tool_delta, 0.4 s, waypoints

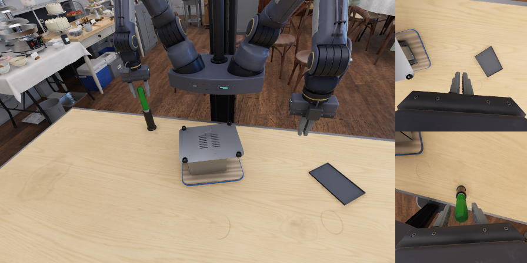R -290 455 792, 0 100 -1, -99 0 -10, 50. L 290 445 474, 0 100 0, 97 0 -26, 5. Camera 657, -6 66 75, 100 8 0

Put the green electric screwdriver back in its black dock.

R501501433500500500500 L500500500500500500502
